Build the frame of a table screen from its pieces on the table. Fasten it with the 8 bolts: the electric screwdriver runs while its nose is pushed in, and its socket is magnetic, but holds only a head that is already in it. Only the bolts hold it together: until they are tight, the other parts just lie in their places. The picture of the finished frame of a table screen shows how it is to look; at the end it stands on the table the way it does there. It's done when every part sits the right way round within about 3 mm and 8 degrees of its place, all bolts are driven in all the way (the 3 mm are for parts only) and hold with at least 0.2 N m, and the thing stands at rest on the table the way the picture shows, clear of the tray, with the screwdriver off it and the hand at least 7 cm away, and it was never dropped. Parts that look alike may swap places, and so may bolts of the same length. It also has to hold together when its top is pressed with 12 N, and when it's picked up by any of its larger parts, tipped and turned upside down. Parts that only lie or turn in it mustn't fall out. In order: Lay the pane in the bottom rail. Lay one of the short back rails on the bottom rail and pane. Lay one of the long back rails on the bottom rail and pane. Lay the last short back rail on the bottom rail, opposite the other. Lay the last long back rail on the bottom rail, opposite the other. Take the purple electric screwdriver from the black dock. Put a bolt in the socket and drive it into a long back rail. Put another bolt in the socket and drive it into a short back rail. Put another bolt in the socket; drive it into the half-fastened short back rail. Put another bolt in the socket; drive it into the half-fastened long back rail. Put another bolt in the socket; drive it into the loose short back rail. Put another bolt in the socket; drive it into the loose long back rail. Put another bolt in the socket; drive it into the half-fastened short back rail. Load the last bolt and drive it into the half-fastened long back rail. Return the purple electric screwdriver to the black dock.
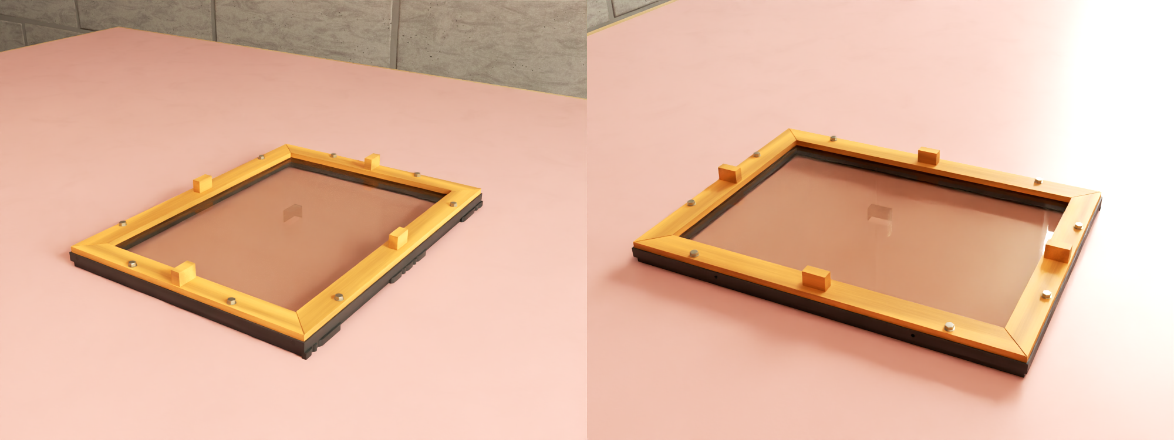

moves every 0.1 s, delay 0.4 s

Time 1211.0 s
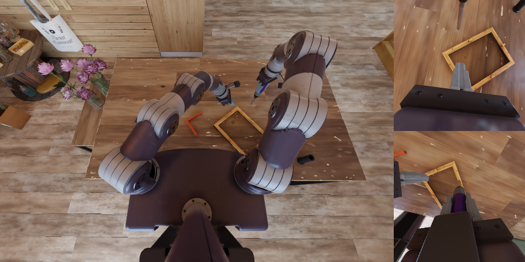C568 R588673381499600501586501551031e570570331 L556700377558581501501500400000e495608332 E500568

R534496462
R534496461
R534496461 L498499499
R535495462
R536495462500500499500
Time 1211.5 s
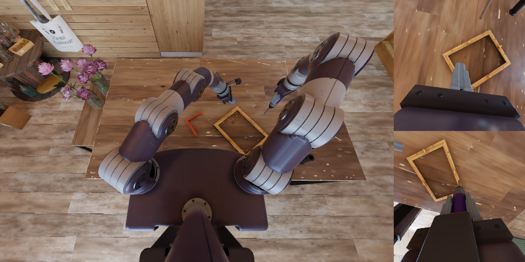C568 R606672363498600501586501551031e580564321 L556696377558581500501500400000e494602333 E500568

R536496462
R535497462
R535497462
R534497463
R533497463
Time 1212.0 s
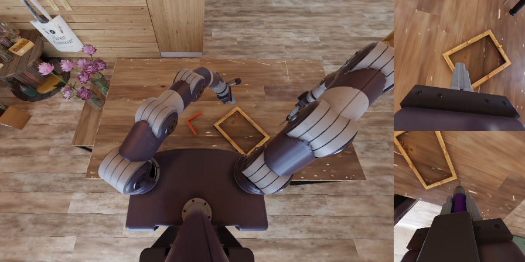C568 R625671343499600502586500551031e591562310 L555696377558581500501500400000e494603333 E500568

R533497463
R534497462
R534496462
R533496463
R530499466
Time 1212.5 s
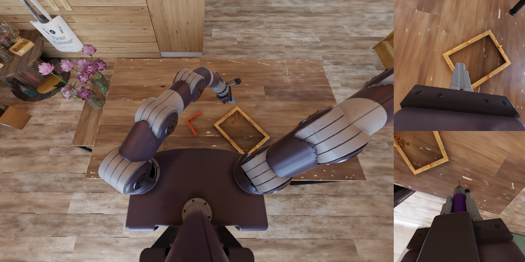C568 R644670324499600501586500551031e601563299 L555696378558581500501500400000e494603333 E500568

R526501472500500498500
R518504479
R511505487
R505505494
R501503498
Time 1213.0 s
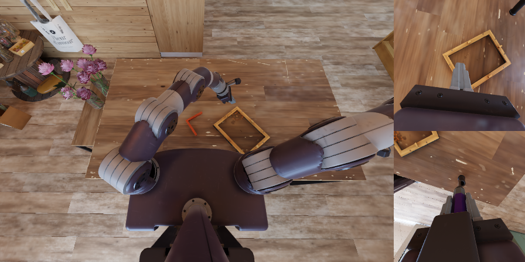C568 R662671305499600501586500551031e610567288 L555696378558581501501500400000e494603333 E500568

hold
hold
hold
hold
hold
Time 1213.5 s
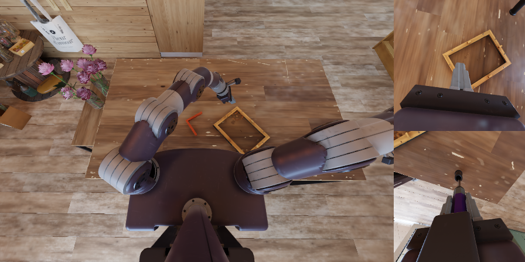C568 R666674301500600501586499551031e614572285 L555696378558581500501500400000e494603333 E500568

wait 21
R499498498
R499501498
R498506499
R498513500
R498518500499500501500
R498522499
R499524499
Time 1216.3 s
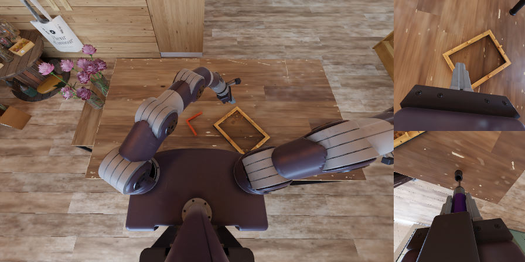C568 R666674301500600501586499551031e614572285 L555696378558581500501500400000e494603333 E500568

R499526499
R499527499
R498526499
R498524498
R498519499
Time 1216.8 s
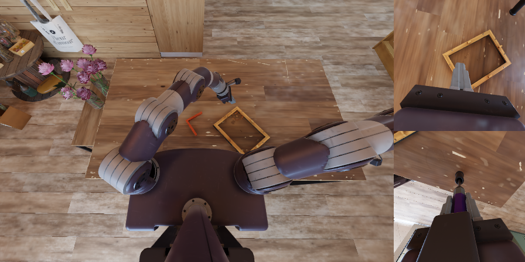C568 R666686301499600500586501551031e617581286 L555696378558581501501500400000e494603333 E500568

R499514499
R499507500
R498503500
hold
hold
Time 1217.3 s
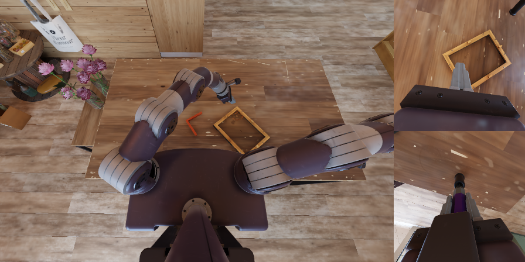C568 R666700301499600500586501551031e620592287 L555696378558581501501500400000e494603333 E500568

hold
hold
hold
hold
hold
hold
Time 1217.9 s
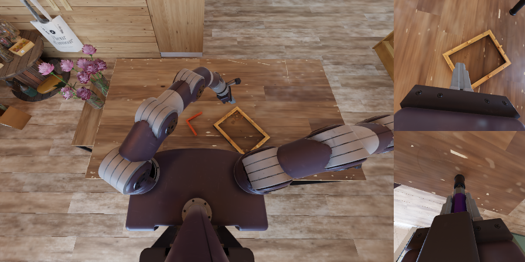C568 R666703301499600500586501551031e620594288 L555696378558581500501500400000e494603333 E500568

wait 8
R499498498
R500499498
R500500498
R500501499
R499502499
R499502499
R499503499
R499503499
R499503498
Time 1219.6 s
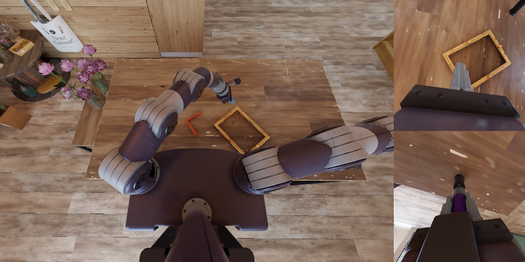C568 R666705301499600500586501551031e621596287 L555696378558581501501500400000e494603333 E500568

R499498499
hold
hold
hold
hold
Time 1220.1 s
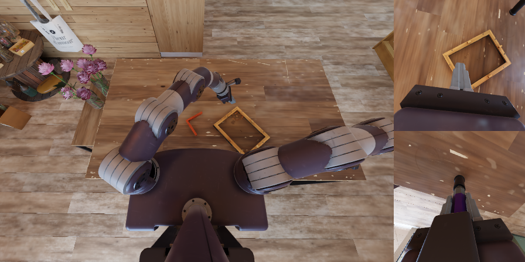C568 R666707301498600501586501551031e621598287 L555696378558581500501500400000e494603333 E500568

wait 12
R500497498
hold
hold
hold
R499498498500500499529
hold
hold
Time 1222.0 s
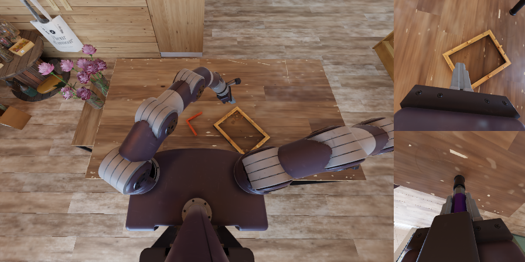C568 R666707301498600501586501551031e621598287 L555696378558581500501500400000e494603333 E500568

hold
hold
R499499500
hold
R500498499
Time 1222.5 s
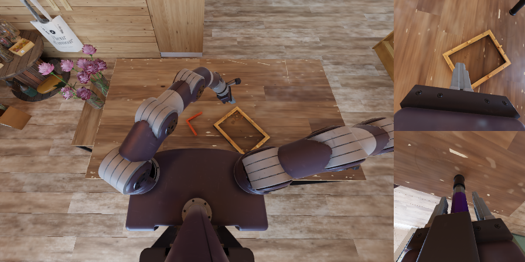C568 R666706301499600501586500551060e621598287 L555696378558581501501500400000e494603333 E500568

R499495499
R499491499
R498487499
R499482499
R499476499
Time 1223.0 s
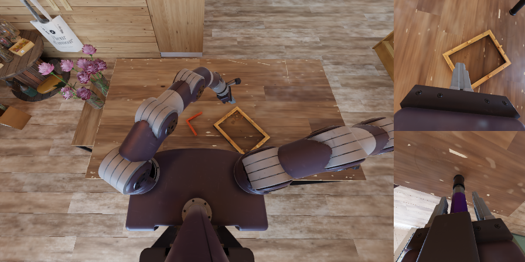C568 R667706301499600501586500551060e621598287 L555696378558581500501500400000e494603333 E500568

R499472498
R498471498
R498471498
R499473499
R499477499
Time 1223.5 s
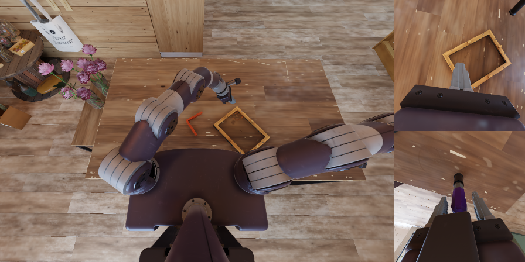C568 R666697301500600501586500551060e620591287 L555696378558581500501500400000e494603333 E500568

R499482499
R498488498
R499492498
R499496499
hold
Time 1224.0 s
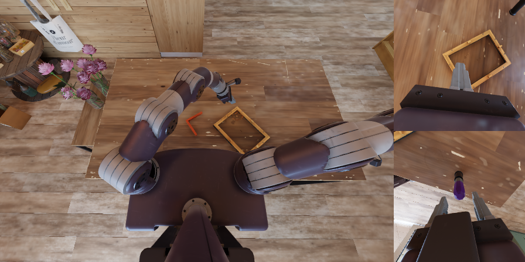C568 R667684301500600501586500551060e617580286 L555696378558581500501500400000e494603333 E500568

hold
hold
hold
hold
hold
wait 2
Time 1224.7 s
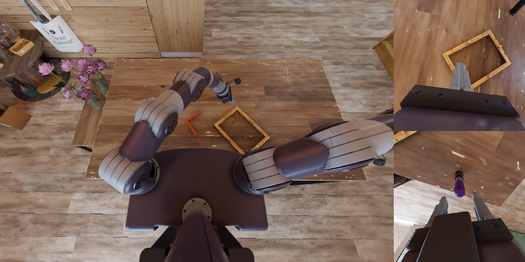C568 R666682301499600501586500551060e616578286 L555696378558581501501500400000e494603333 E500568

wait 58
L499499499500500500540
L499499499500500500540
L499499499500500500540
L499499498500500500523
hold
hold
hold
hold
hold
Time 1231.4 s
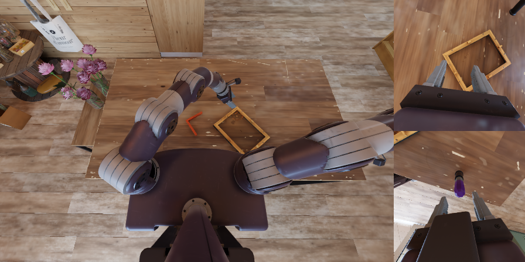C568 R666682301499600501586500551060e616578286 L555696378558582500501500400060e494603333 E500568

hold
hold
hold
hold
hold
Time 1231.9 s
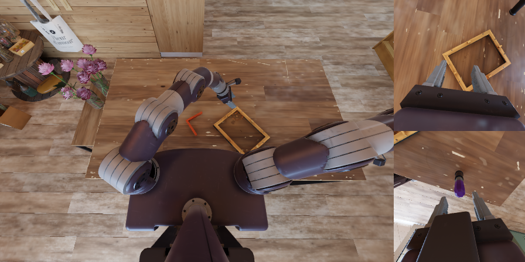C568 R666682301499600501586500551060e616578286 L555696378558582500501500400060e494603333 E500568

hold
hold
hold
hold
hold
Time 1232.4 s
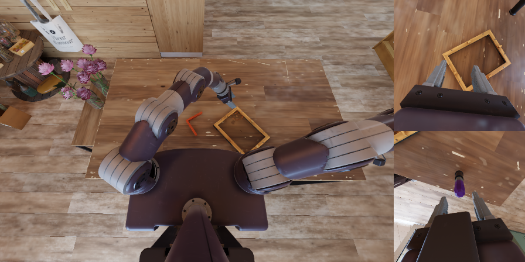C568 R666682301499600501586500551060e616578286 L555696378558582500501500400060e494603333 E500568

done
